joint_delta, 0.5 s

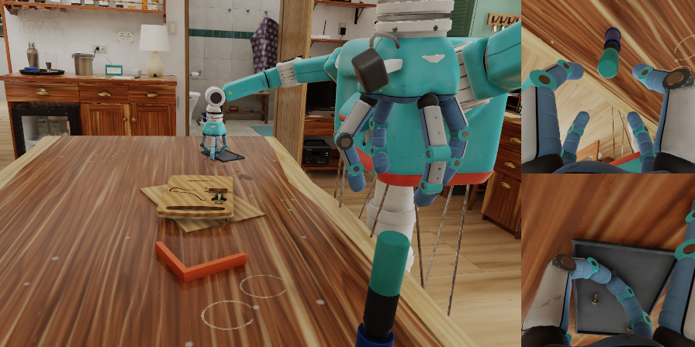R joints 45 75 -58 73 -92 71 11, 459 -554 761, 0 0 -100, -100 8 0, 0, tips 0 -6 110, 93 0 112, 0 6 110, -92 0 112. L joints 74 118 -68 97 -68 99 1, 296 599 1052, -9 -3 -100, 100 3 -9, 69, tips 0 42 123, 42 0 123, 0 -41 123, -41 0 123. Torso joints 396. Base. Camera 477 953 1166, -12 -95 -30, -99 12 5

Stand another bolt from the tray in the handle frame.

R505515504516505511505500t500502500i496500503m500498500r505500504 L500499500499500502500501t500500500i500500500m500499500r500500500 B500500500
